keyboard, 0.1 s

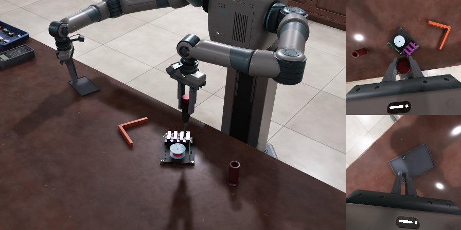R -439 1190 1884, 17 98 1, 4 0 -100, 12. L 73 1019 1421, 0 100 0, -76 0 65, 37. Base. Camera 1217, 1 60 80, 100 -2 0

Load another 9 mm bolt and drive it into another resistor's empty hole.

R> f1 L> f4 x10
